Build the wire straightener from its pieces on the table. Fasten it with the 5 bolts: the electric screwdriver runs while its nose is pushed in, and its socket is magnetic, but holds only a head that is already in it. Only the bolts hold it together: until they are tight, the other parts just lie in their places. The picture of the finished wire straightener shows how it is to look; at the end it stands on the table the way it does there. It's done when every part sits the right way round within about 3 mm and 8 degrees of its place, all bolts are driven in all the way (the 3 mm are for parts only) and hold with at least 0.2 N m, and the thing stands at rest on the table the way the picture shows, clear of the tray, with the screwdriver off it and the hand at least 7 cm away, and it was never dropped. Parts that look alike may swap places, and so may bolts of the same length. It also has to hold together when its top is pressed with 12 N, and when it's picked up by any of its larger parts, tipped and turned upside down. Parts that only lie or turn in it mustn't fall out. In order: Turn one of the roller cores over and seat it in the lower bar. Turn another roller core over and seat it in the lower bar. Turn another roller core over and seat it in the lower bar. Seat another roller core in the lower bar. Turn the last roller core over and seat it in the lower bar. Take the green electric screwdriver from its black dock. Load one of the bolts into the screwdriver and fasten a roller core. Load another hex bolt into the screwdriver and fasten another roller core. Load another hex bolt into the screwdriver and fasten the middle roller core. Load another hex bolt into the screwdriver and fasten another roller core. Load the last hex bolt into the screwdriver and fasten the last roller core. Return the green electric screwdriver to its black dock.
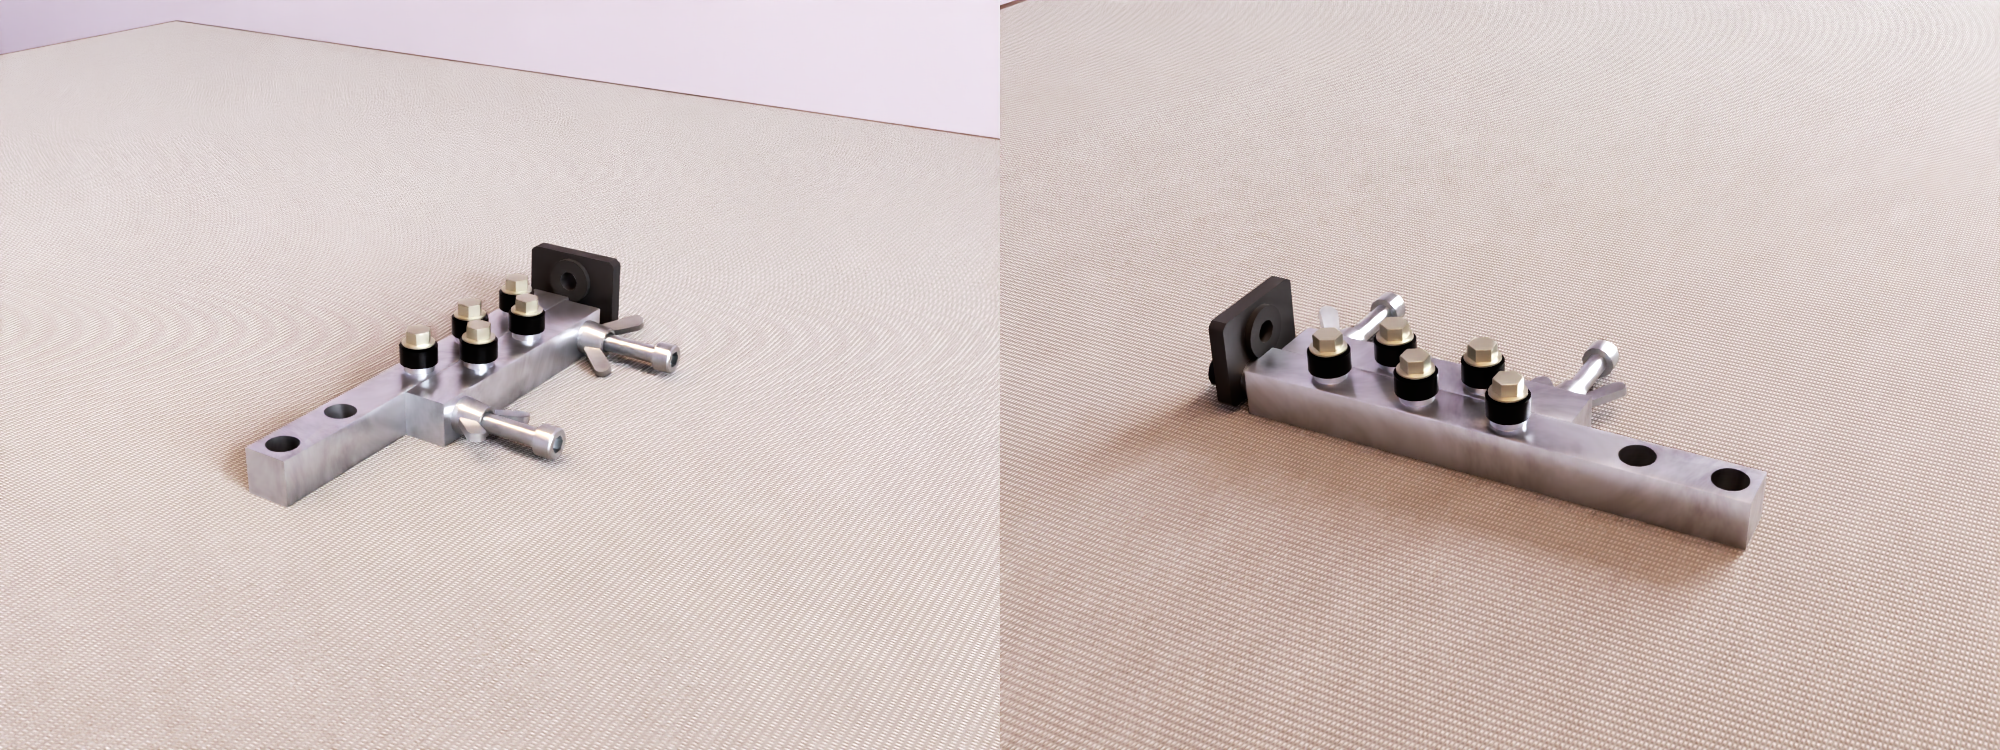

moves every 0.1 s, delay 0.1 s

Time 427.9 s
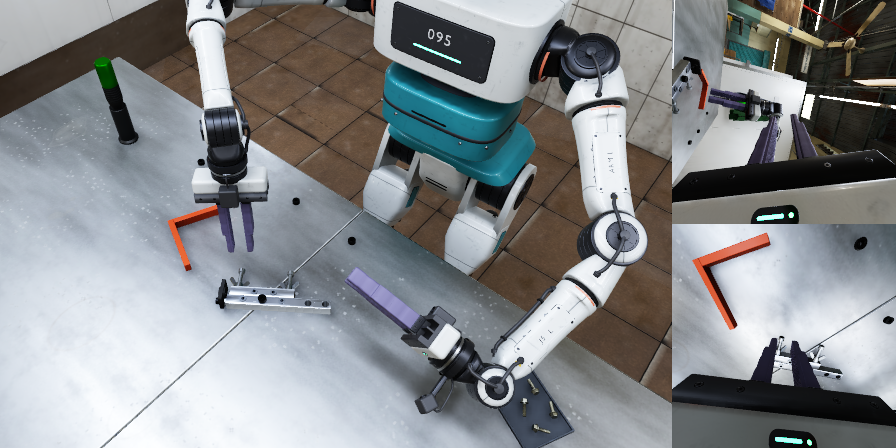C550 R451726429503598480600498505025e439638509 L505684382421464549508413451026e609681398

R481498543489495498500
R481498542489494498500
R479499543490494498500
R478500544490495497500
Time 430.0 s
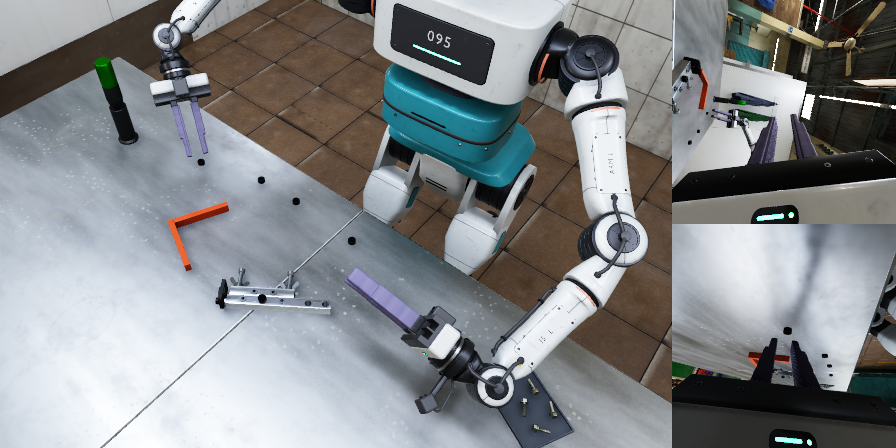C550 R417734501525571434594500535025e451652590 L505684382421464549508413451026e609682398

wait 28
R501501499
R502505499
R503508499
R503510499
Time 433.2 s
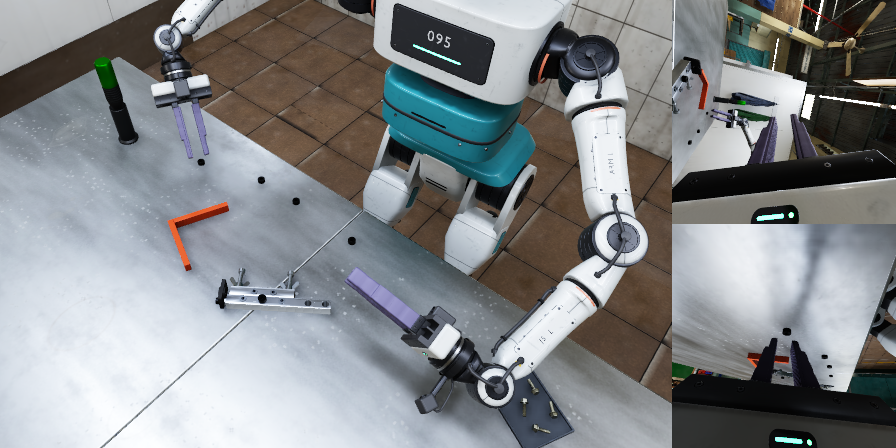C550 R418735500525571434594500535025e451651590 L505684382421464549508413451026e609682398

R502511499
R501509499
R500506500
hold
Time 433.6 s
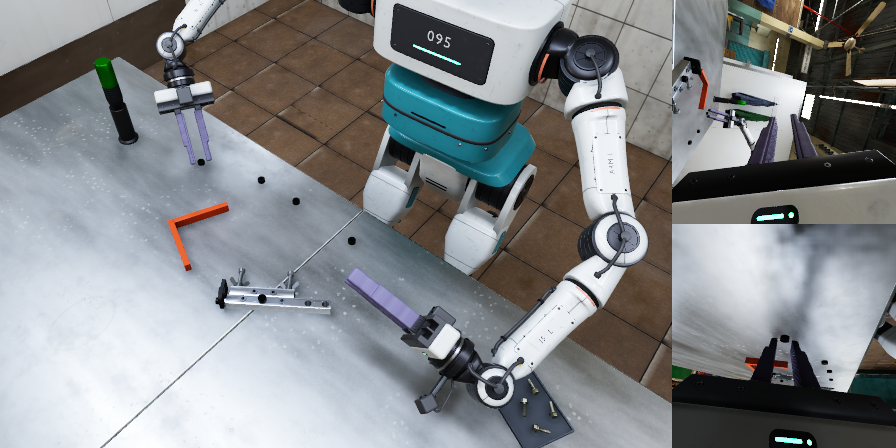C550 R419739500525571434594500535025e449652588 L505684382421464549508413451026e609682398

hold
R500500500500500500486
hold
hold
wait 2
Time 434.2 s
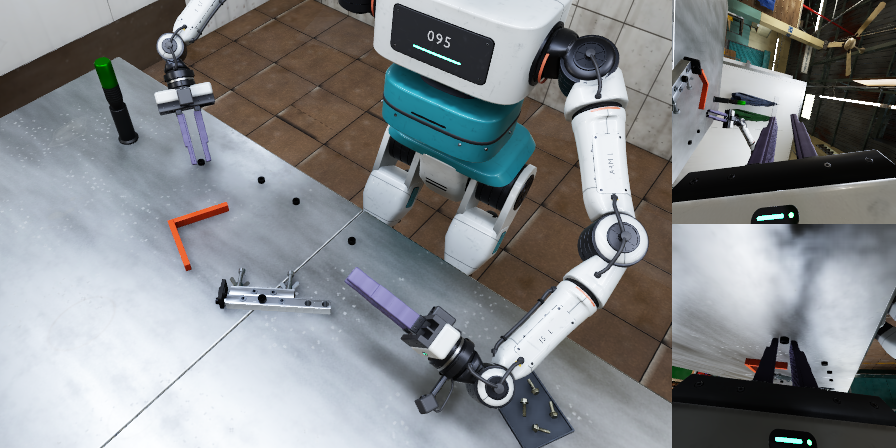C550 R419739500525571434594500535016e449652588 L505684382421464549508413451026e609682398

hold
hold
R500500500500500500494
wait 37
R500495500 L496500504497500501500
R500489499 L490500509493500503500
R501479496499501496500 L481500516486499506500
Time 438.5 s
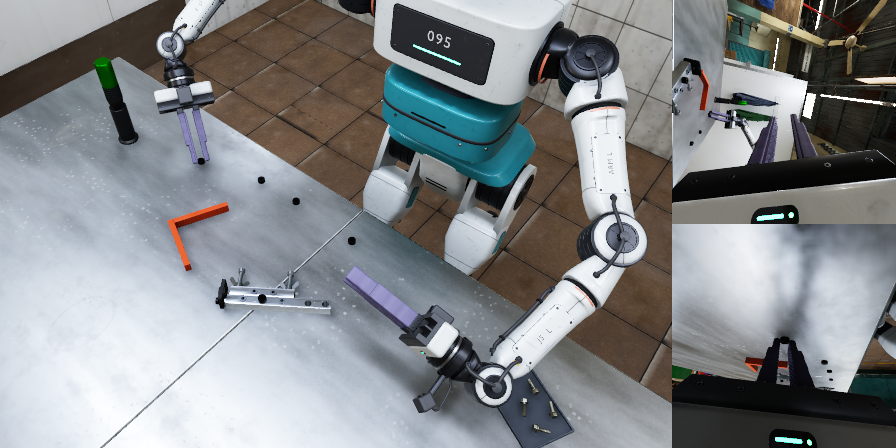C550 R419738500525571434594500535016e449651588 L504684383421465551509412453026e609682398

R502471492498503491500 L474502522480499508500
R503469486498505485500 L470502526475499510500
R504471480497508478500 L468502527472499511500e473493501
R505475474496510474500 L467503528471499512500
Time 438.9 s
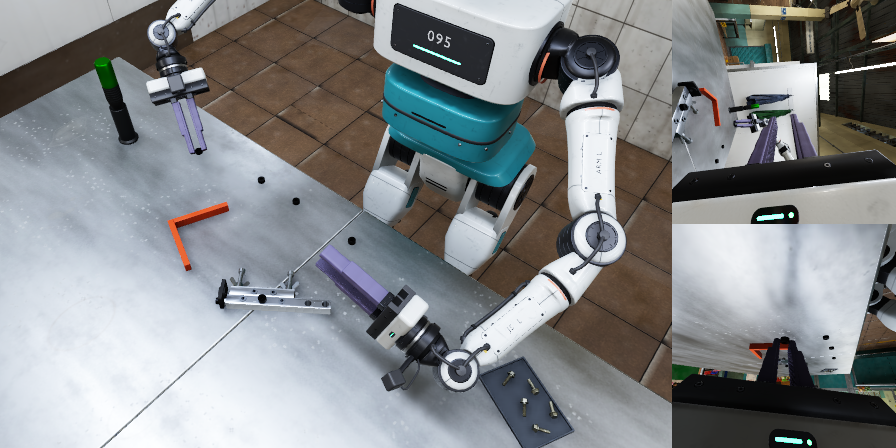C550 R420726495532564430594484529016e450651589 L492684393425473560522404484026e601682398

R505478471495510472500 L467504529471499512500
R505482468495510471500 L467505528471499512500
R505483466496511471500 L467504526471499512500
R504484466496511472500 L467504525471499511500
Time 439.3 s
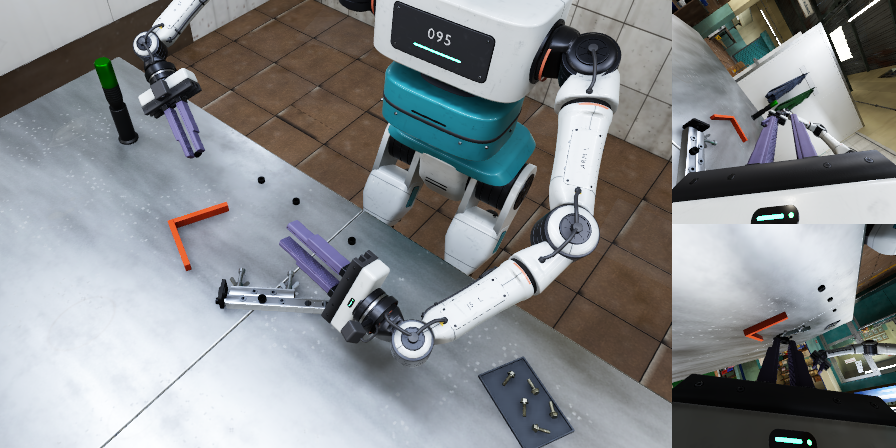C550 R422717482544543421583447517016e443650579 L477686406428488568540412527026e590679399

R504484467496511472500 L468503525471499511500
R503484467496511471500 L467504524471499512500
R502483467496511471500e492504482 L465504524471499512500
R502483467496511472500 L464505523471498512500e482488503
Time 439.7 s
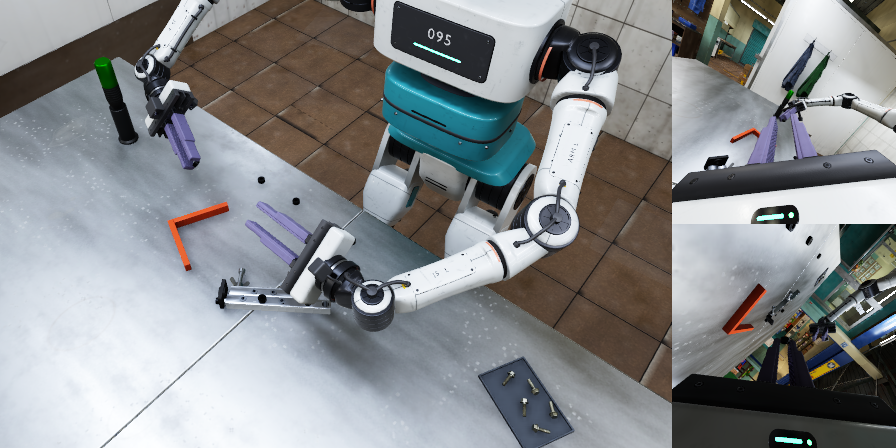C550 R424710467544518412554416510016e438652570 L463688417427506569553441561026e581675400

R501482466495511472500 L465504524471498512500
R501484467495511472500 L468504522473499511500
R501485467496511471500 L470505519475499510500
R502485468497511472500 L473505516480499508500
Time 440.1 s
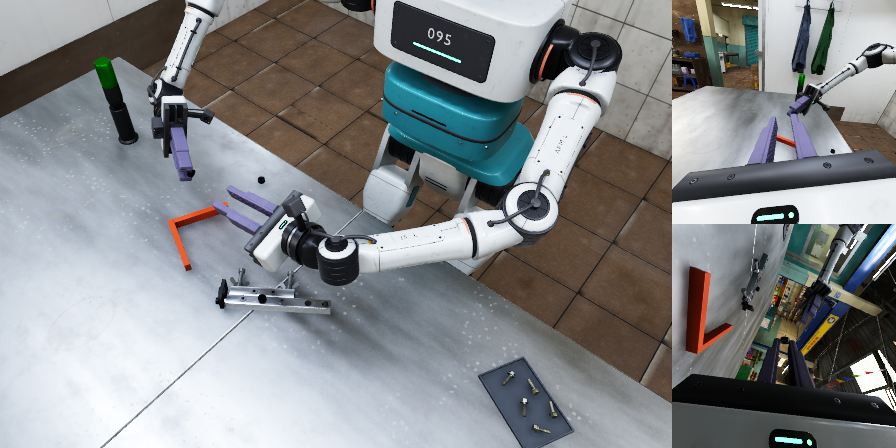C550 R425702453532495405515402510016e436655562 L447690427424520562559481579026e573671402

R504485469497510475500 L477505517487499505500
R508487473497508481500 L481505514493499503500
R512490478498505487500 L486504510
R512492484499503493500 L493503505
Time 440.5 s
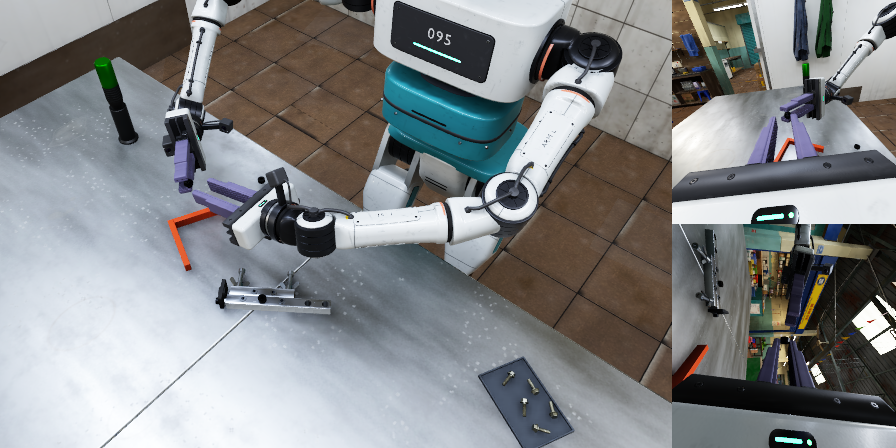C550 R428697440516483403483403514016e435658559 L438692433422525557559500581026e565670406

R512494489 L498501502
R508496494
hold
hold
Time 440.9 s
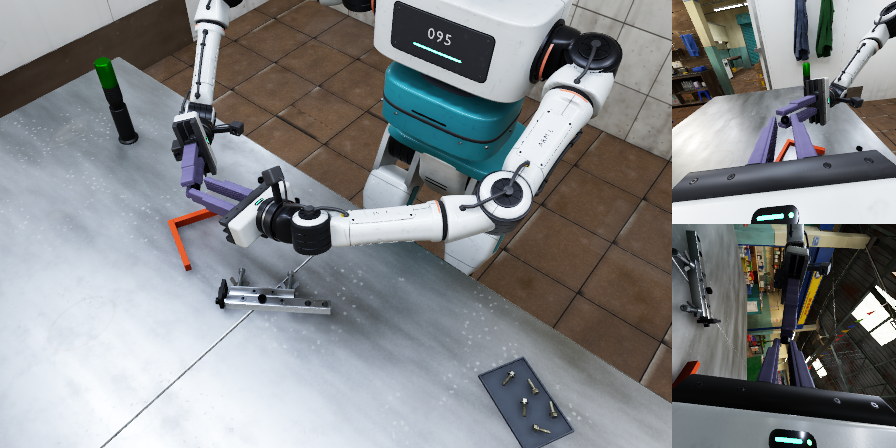C550 R432694436513482403479403515016e435659558 L437692434422525557559500581026e564670408

R500500500
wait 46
L499500501
L497503503
L495505505
L493504506
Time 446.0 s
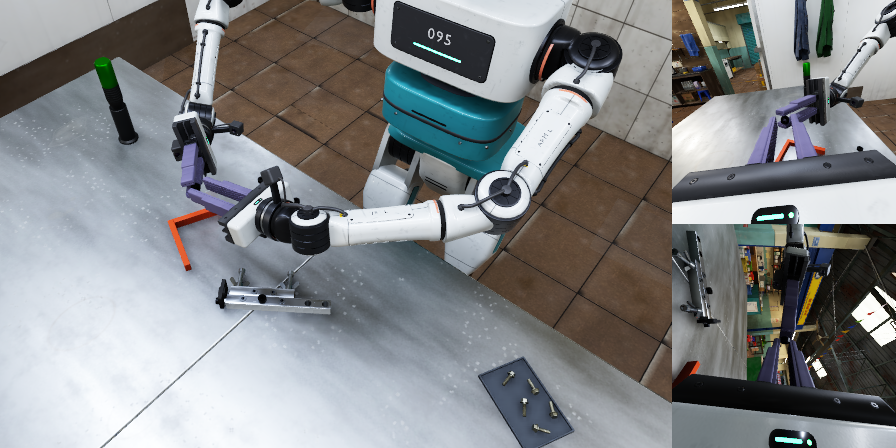C550 R432694435513482403479403515016e435659558 L436693435422525557559500581026e563670408

L493502506
L496502504
hold
hold
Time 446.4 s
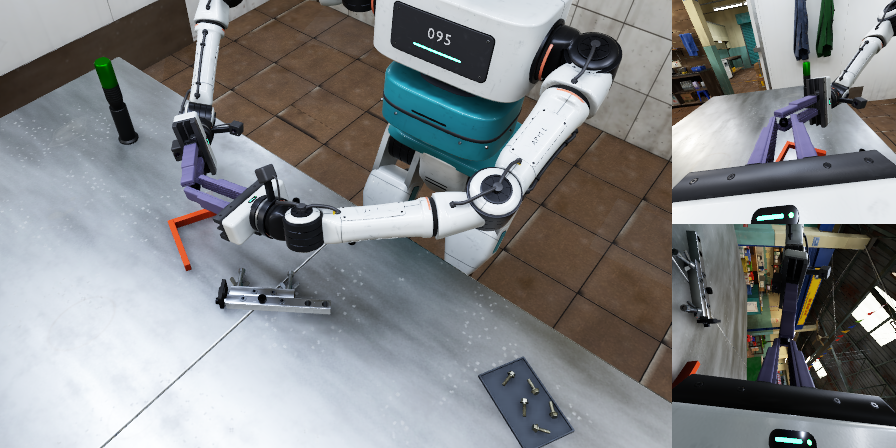C550 R432694436513482403479403515016e435659558 L434694437422525557559500581026e561671410

L500499499500500500486
hold
L500500500
hold
L500500500
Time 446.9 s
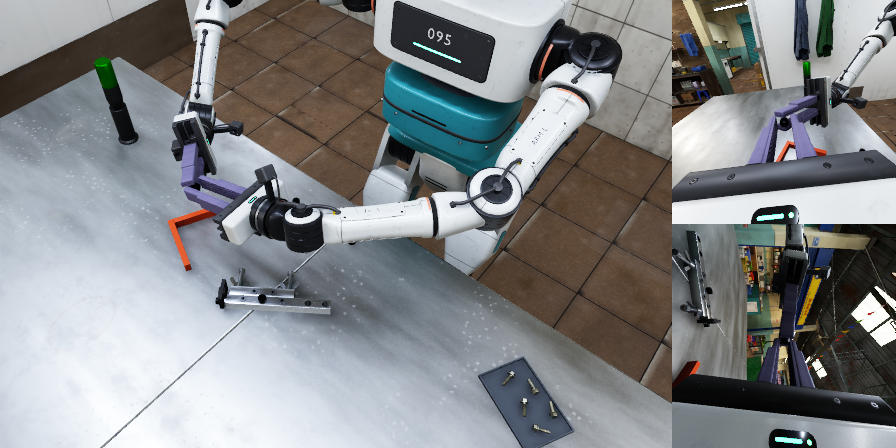C550 R432694435513482403479403515016e435659558 L434694437422525557559500581016e561671410

hold
L500500500500500500494
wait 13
R500500500500500500515
R500500500500500500510
hold
hold
R500500501 L502499499
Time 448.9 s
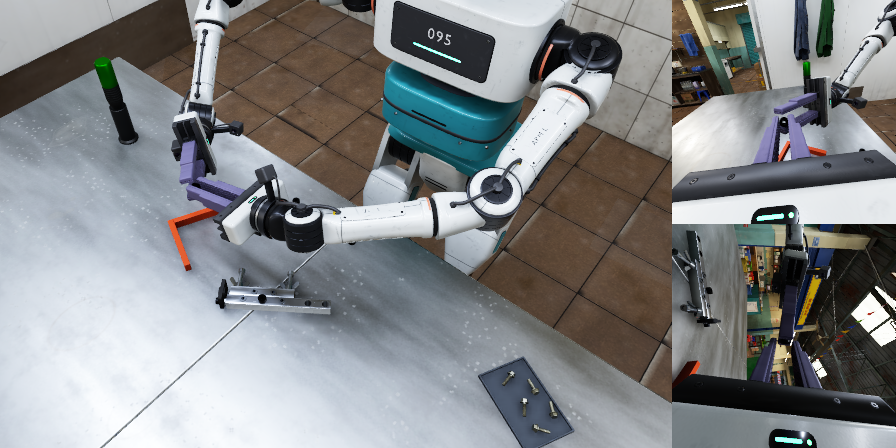C550 R432694436513482403479403515031e435659558 L434694437422525557559500581015e561671410

R499501505 L506498496
R497502512 L511499492499501499500
R495504520 L515503488497502498500
R491505525 L518509485494504497500
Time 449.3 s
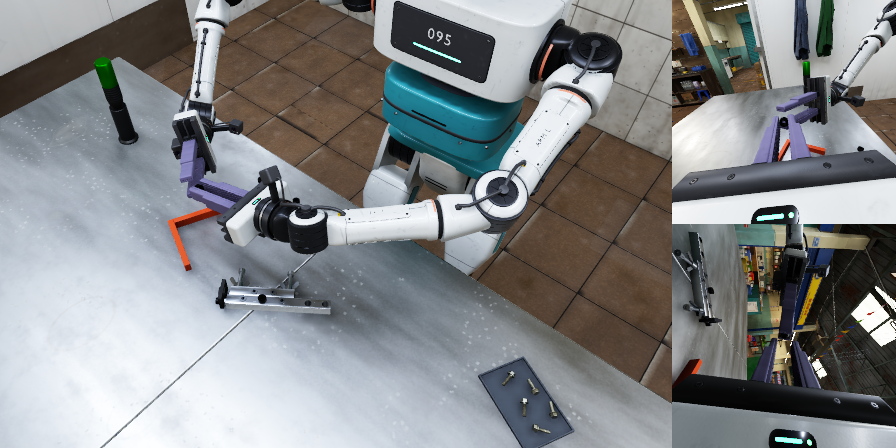C550 R431695438513482403479403515026e436658560 L436694435422526557559500581015e563670408

R486505527e503495511 L519514485489508495500
R481504528 L520516485483512492500
R479503527 L520517485479514490500
R482503523 L521518484477515489500
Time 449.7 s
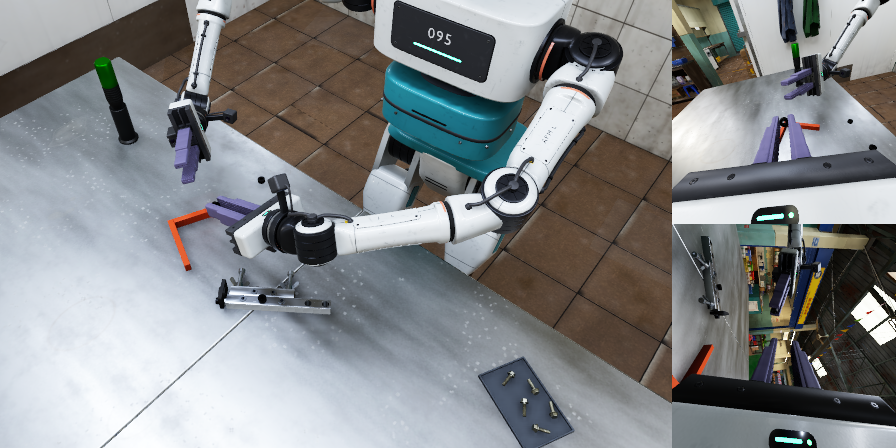C550 R426697448513482403479403515026e437656565 L443698429429538559566506575015e564665406

R487501516 L521518483477516488500
R493501510 L521518483477516488500
L520518482477516489500
L520518480476516489500
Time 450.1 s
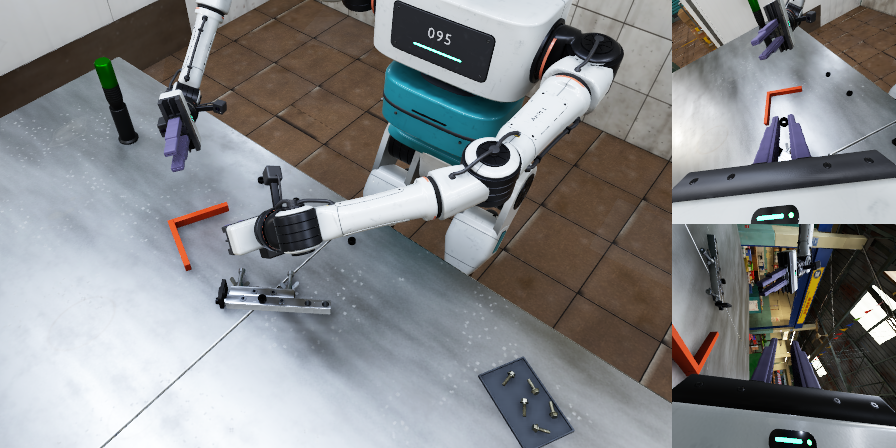C550 R419697457513482403479403515026e438656568 L454707421454571554585516550015e555654411

L521518480476515489500
L521518481476515489500
L521518481477516489500
L519518482478515489500
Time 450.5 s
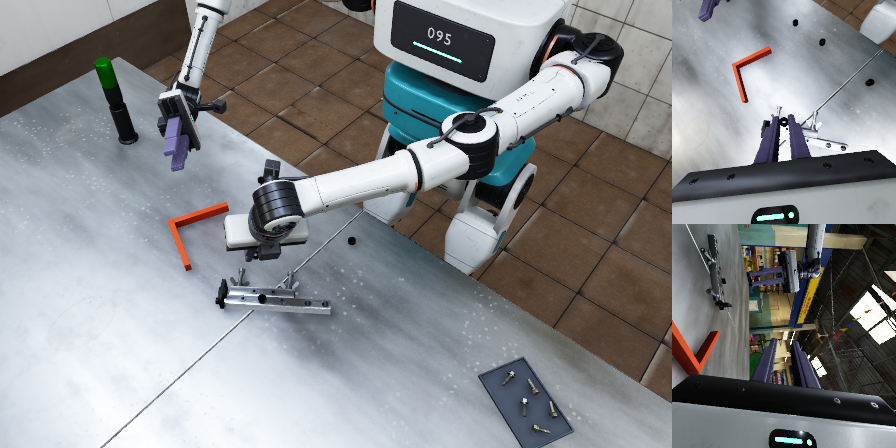C550 R419697457513482403479403515026e438656568 L463715412478592532596515523015e548648418

L518519483480514490500
L515520485483512492500
L512521487488507494500
L508521492493504497500
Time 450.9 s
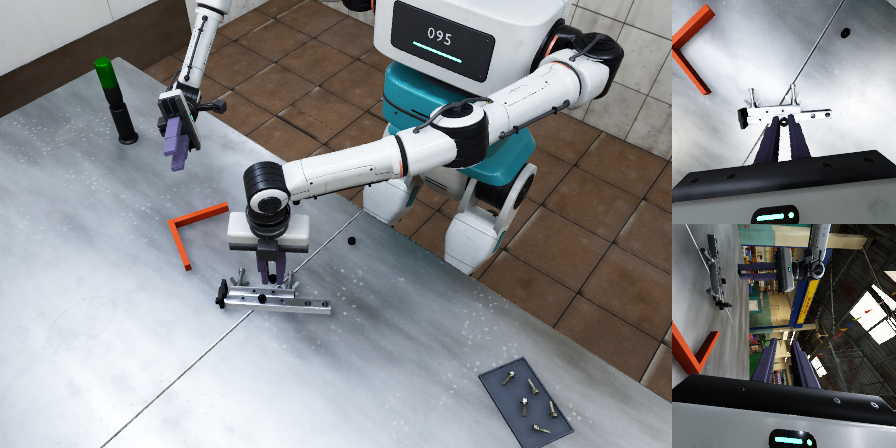C550 R419697457513482403479403515026e438656568 L471723405497600506600503499015e545647421

L505519496
L503514498
L501506499
L499501500
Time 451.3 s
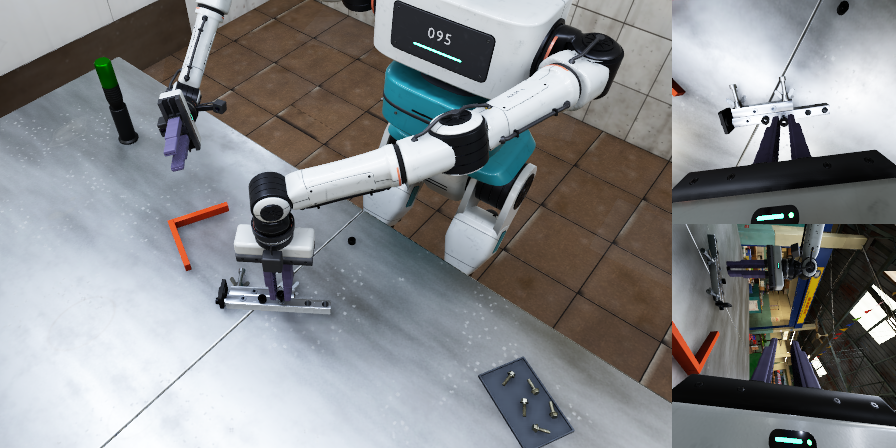C550 R419697457513482403479403515026e438656568 L474731402500600499600500495015e546650421

hold
hold
hold
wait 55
L500502501
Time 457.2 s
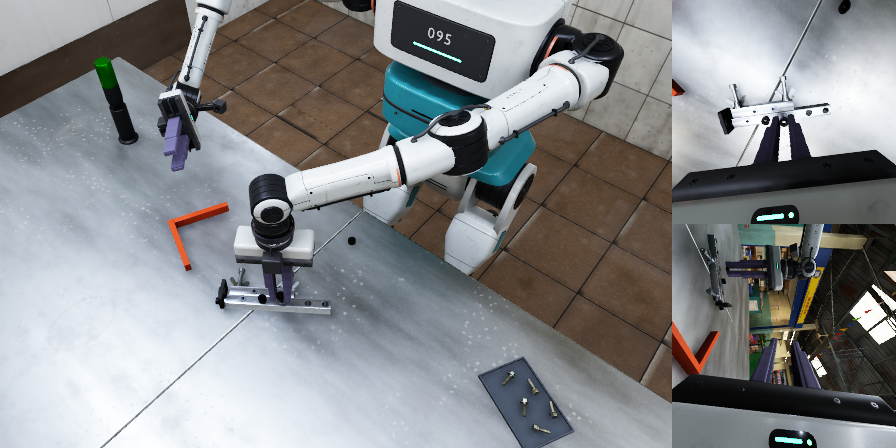C550 R419697457513482403479403515026e438656568 L474732402500600500600500495015e545651421

L501504503
L501506503
L501506501
L500506501
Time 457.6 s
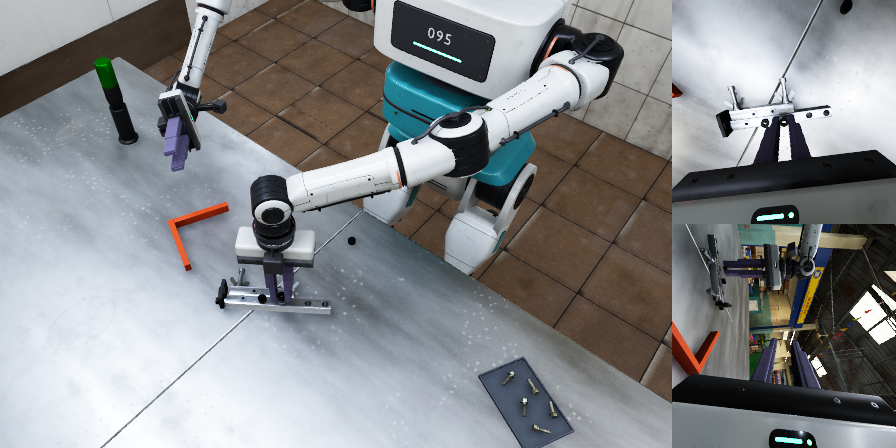C550 R419697457513482403479403515026e438656568 L474734403500600500600500495015e546651420

L500506501
L500504500
L500501500500500500515
L500500500500500500511
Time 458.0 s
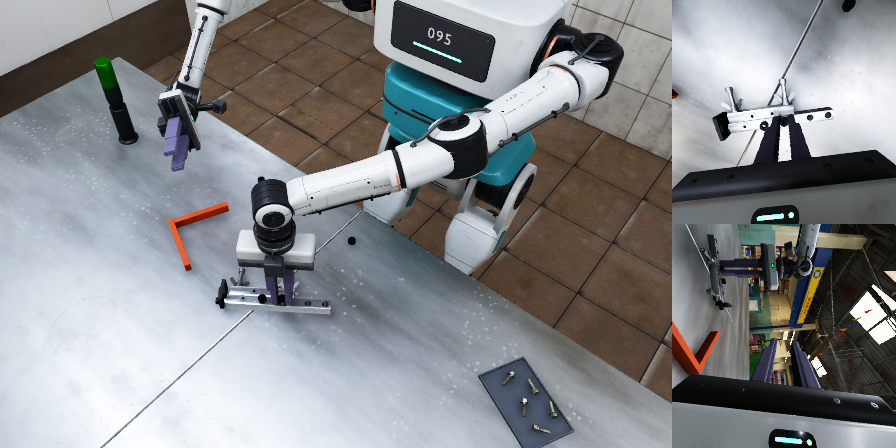C550 R419697457513482403479403515026e438656568 L474736403500600500600500495015e546652421

hold
hold
hold
hold
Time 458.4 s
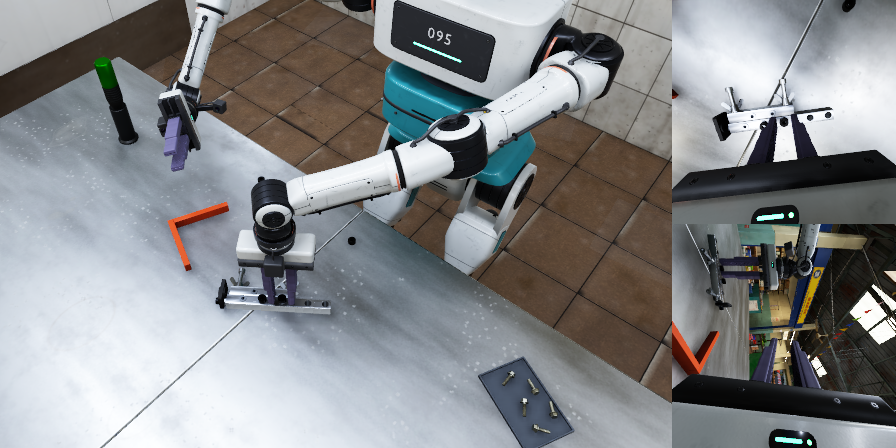C550 R419697457513482403479403515026e438656568 L474736403500600500600500495026e546652421

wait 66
L500499500
L500494499
L501488501
L506482507503500499500
L513481516506501499500
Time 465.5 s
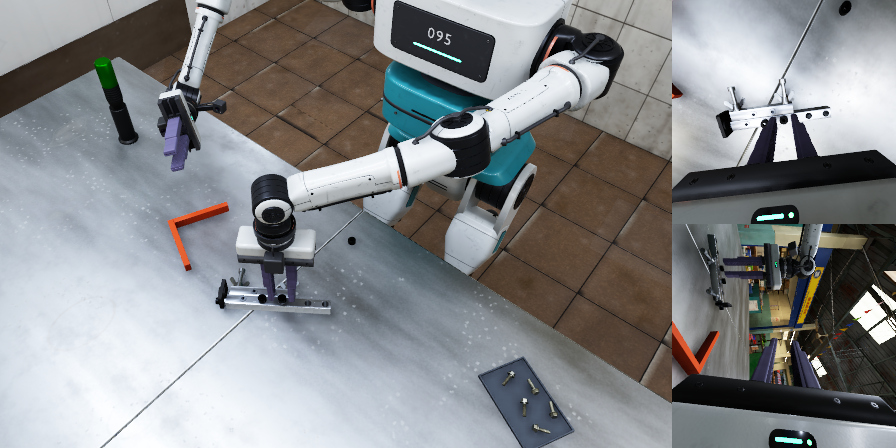C550 R419697457513482403479403515026e438656568 L474732404500600500600500495026e546651420

L522485526512502499500e521484476
L529491536518503498500
R500500500 L533495541523503497500
L534497543526503496500
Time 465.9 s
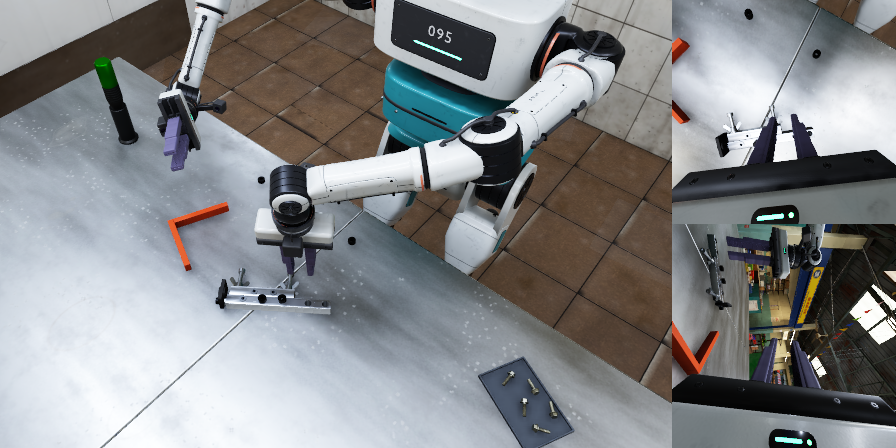C550 R419697457513482403479403515026e438655567 L484726417502598520600500492026e555645410

L534497542528504496500
L533499541527504496500
L531503540524504497500
L528507537521503497500
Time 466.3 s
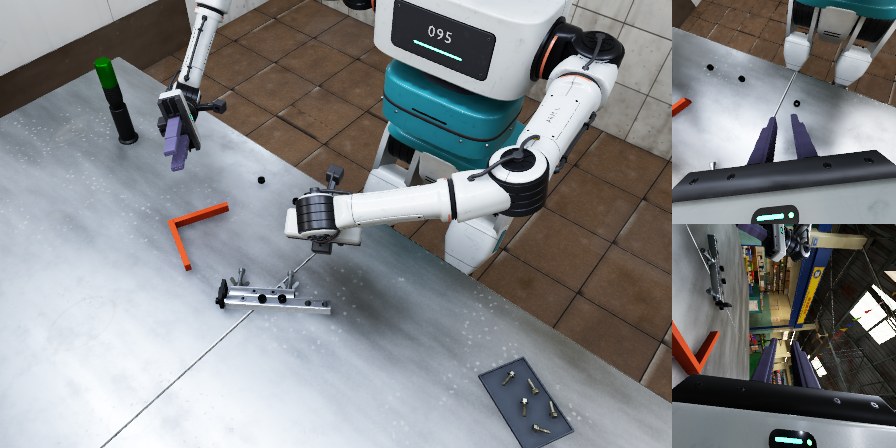C550 R419697457513482403479403515026e438655567 L499725435509583555599499486026e565652403

L523514528515502498500e513520495
L517519519508501499500
L509516510
L503512503501500499500
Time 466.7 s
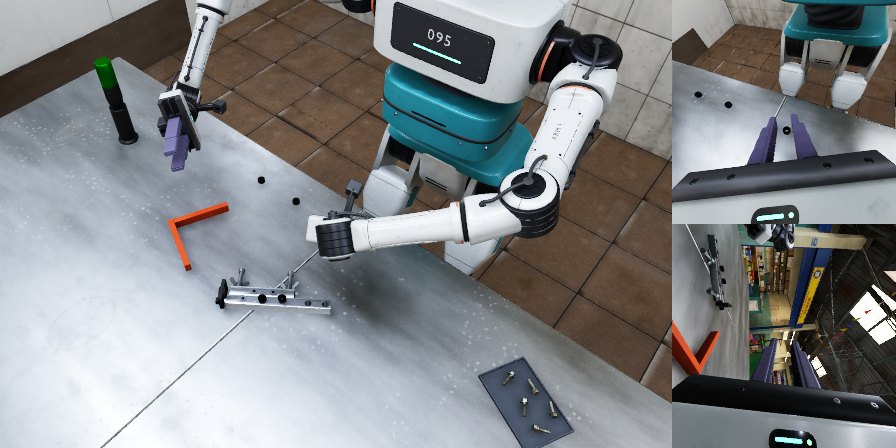C550 R419697457513482403479403515026e438656568 L508731446512571569599500483026e572662400

L501507501
hold
hold
L500500499
hold
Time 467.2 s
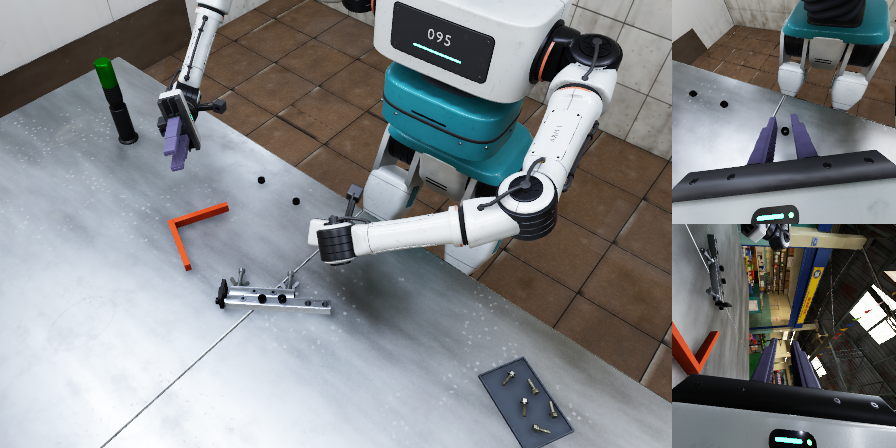C550 R419697457513482403479403515026e438656568 L508734446512571570599499483026e571664401

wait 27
L500501500
L499505499
L498510499
L499512500
L500511500
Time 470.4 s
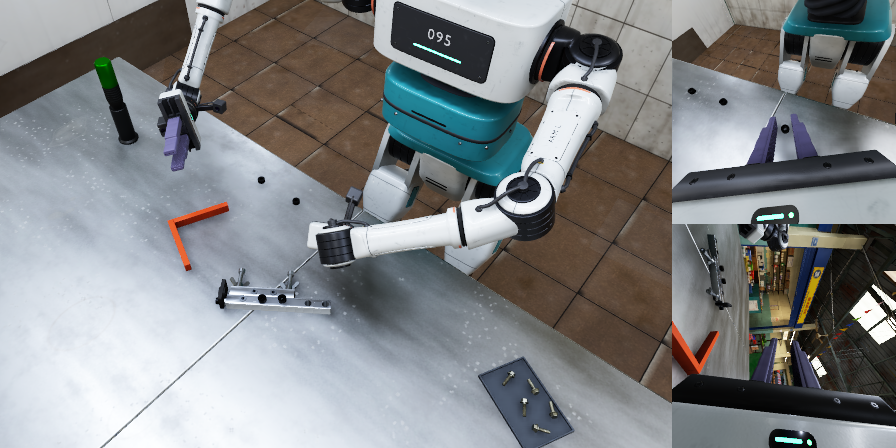C550 R419697457513482403479403515026e438656568 L508736446512571570599499483026e571665402

L500507500
hold
hold
L500500500500500500485
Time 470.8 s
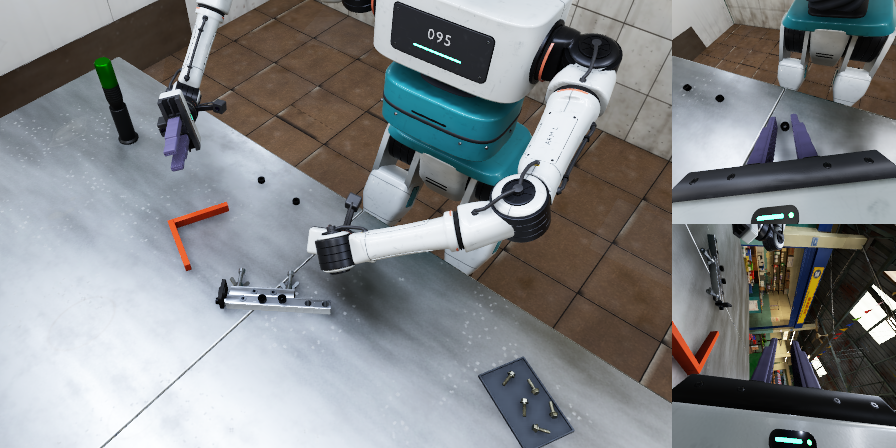C550 R419697457513482403479403515026e438656568 L508739446512571570599499483026e570667402

hold
hold
hold
hold
hold
hold
L500500500500500500494
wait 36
R501499501500499500500 L500498499
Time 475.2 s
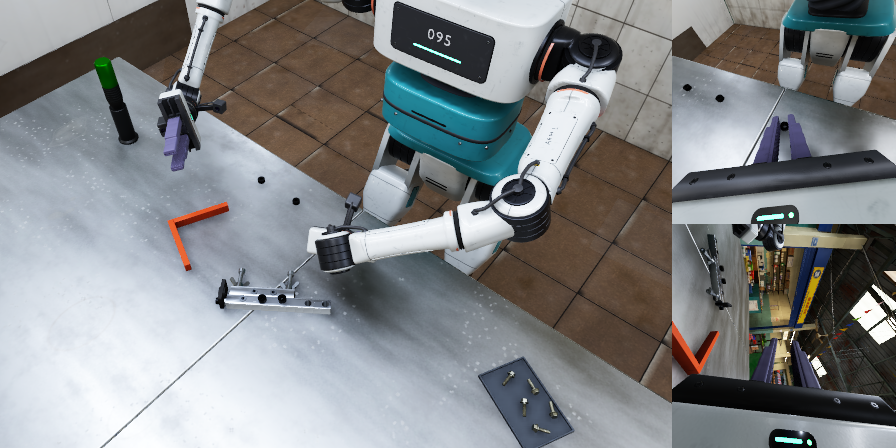C550 R419697457513482403479403515026e438656568 L508739446512571570599499483015e570667402

R506496503500498498500 L500493499
R514493508500496496500 L499485500501499500500
R527487514500492493500 L497473502504497500500
R536482519500489490500 L493465504509494499500
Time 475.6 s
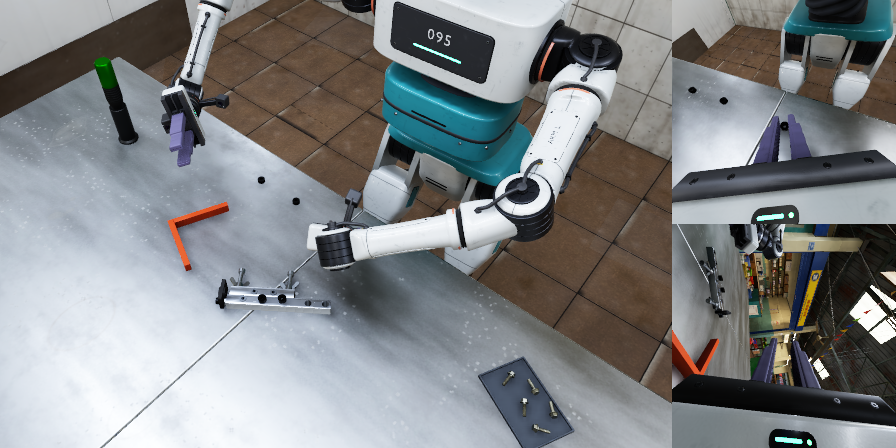C550 R424695460517481403474404514026e439655570 L507734446511570571599499485015e571665402

R541478523500487488500 L487462505515490498500
R542477524500486487500 L481462507520487497500
R541478520500487487500 L476463509523485497500
R537480513500488489500 L473464510524484497500
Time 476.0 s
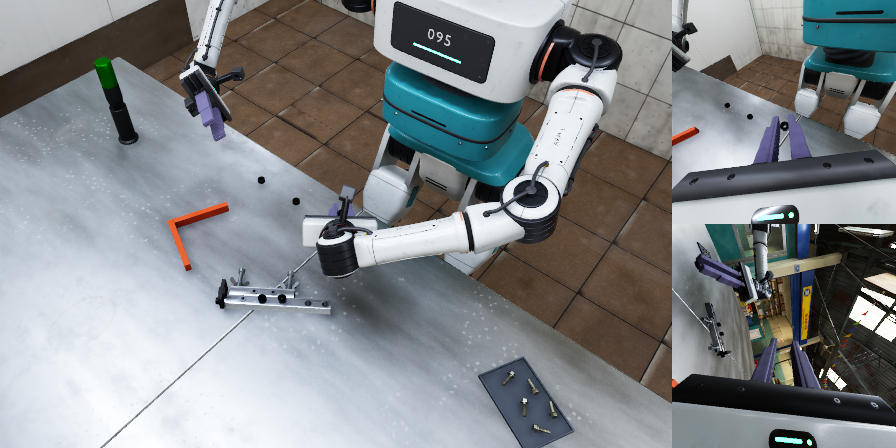C550 R441686470531478408455411507026e445651581 L501718448501551586600498501015e573665401

R531482504500490492500 L471465510524483497500
R524485497500494495500 L470465509524482497500e505516503
R516490492500497498500e500502500 L469466507525482497500
R508495490 L468466507525483497500
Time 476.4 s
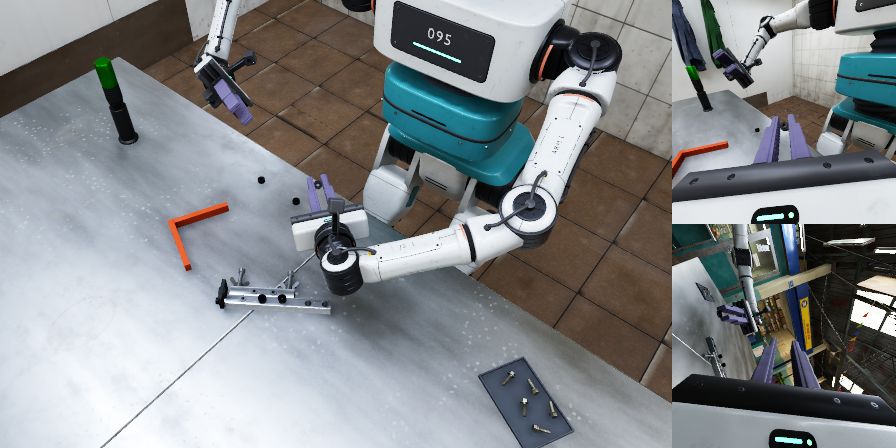C550 R454678471538474411445416501026e448649586 L488702452478517596596489524015e574672403

R503498493 L469466506524483497500
L470466506524483497500e511518505
L470467506524483497500
L469469506524483497500
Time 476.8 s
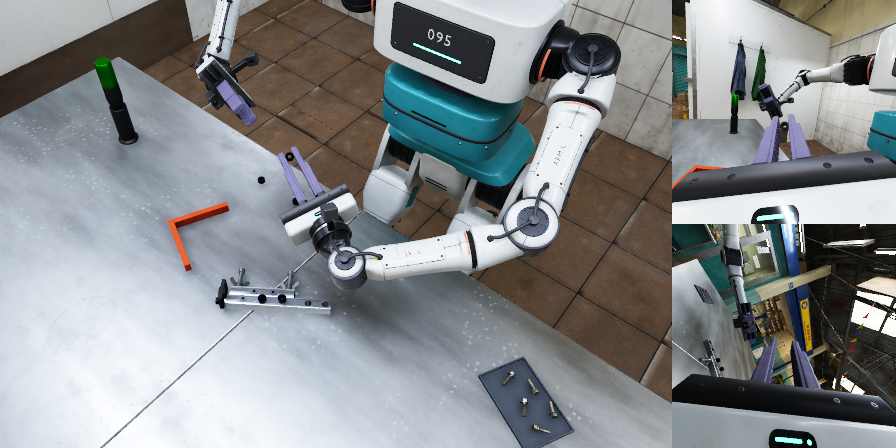C550 R455677469539474412445416500026e447650585 L474687455455484588587472540015e577681405

L470472507522484497500
L473476509519486497500
L477484512514490498500
L481492515509494499500
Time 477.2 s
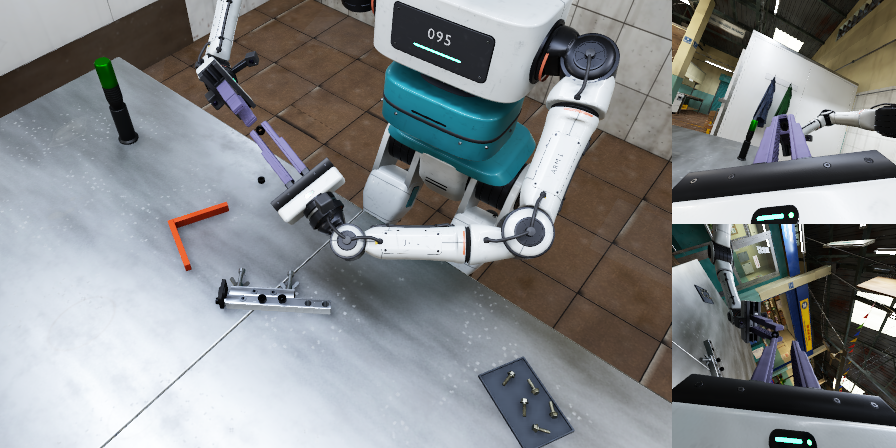C550 R455678469539474412445416500026e447650585 L462675458436462567576454546015e579692410

L487498515504497500500
L493501513
L498503507
hold
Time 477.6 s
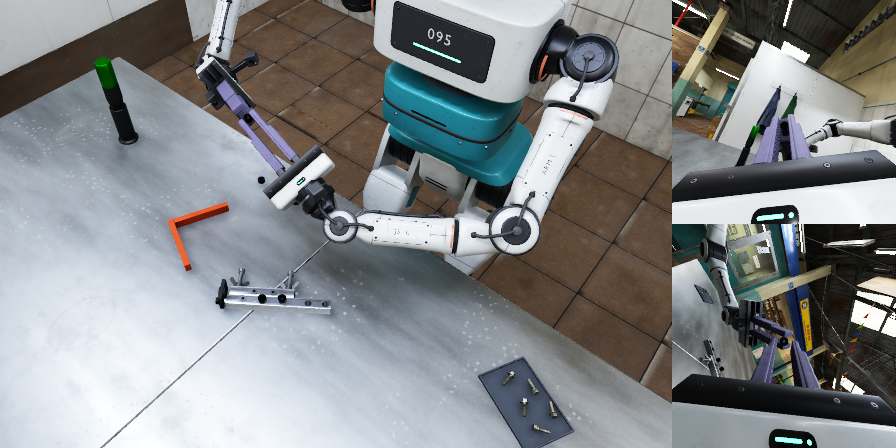C550 R455678469539474412445416500026e447650585 L457674464434459563574452547015e576696416

hold
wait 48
R501500499
R503499496
R505498494
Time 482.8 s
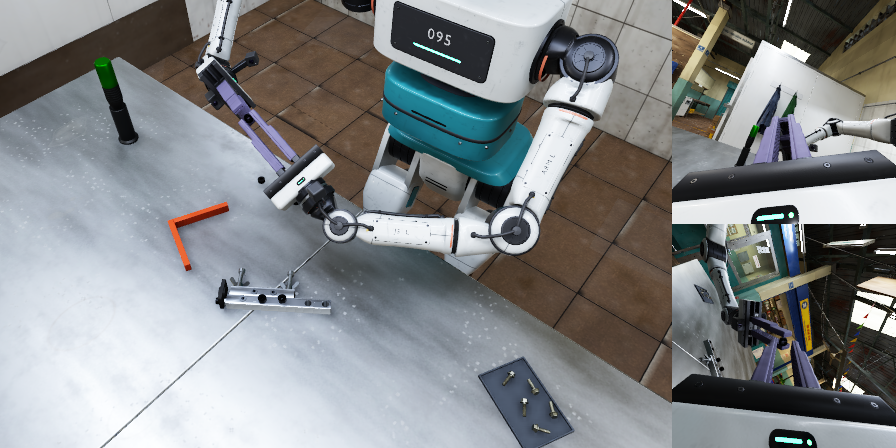C550 R455678468539474412445416500026e447650585 L457675464434459563574452547015e576697416

R505498493
R504498494
R502499496
hold
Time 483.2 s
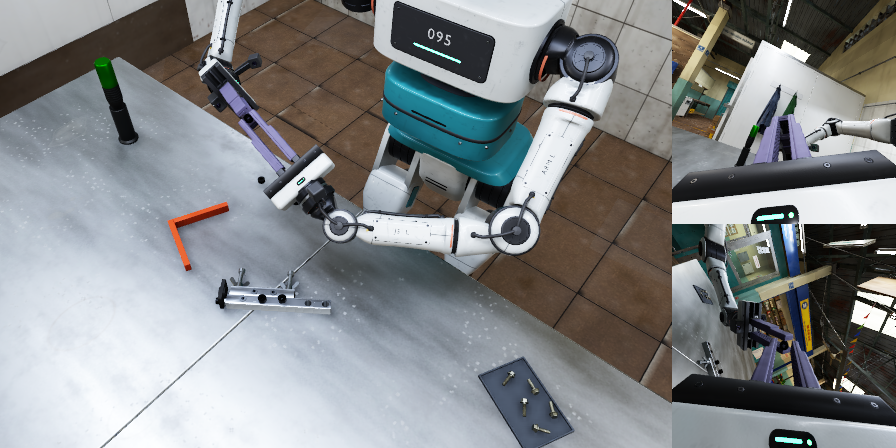C550 R457677466539474412445416500026e446650584 L457675464434459563574452547015e576697416

hold
R500500500500500500486
hold
hold
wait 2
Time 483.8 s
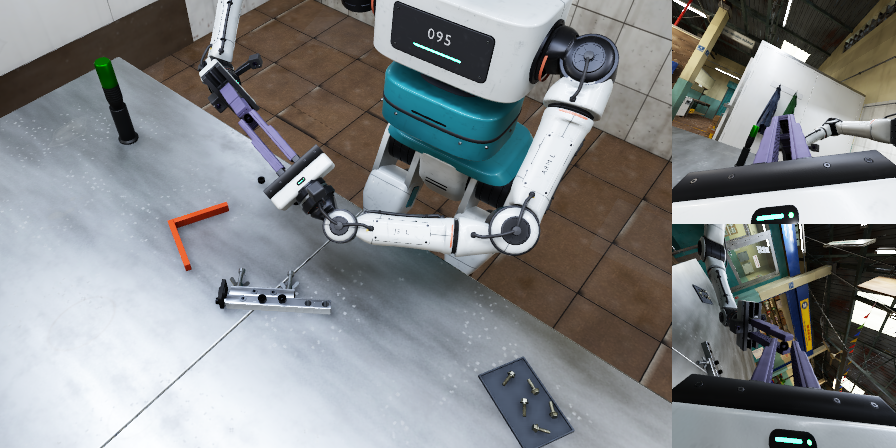C550 R457677465539474412445416500024e446650584 L457675464434459563574452547015e576697416

hold
hold
R500500500500500500494
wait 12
L500499500500500500515
L500499500500500500510
hold
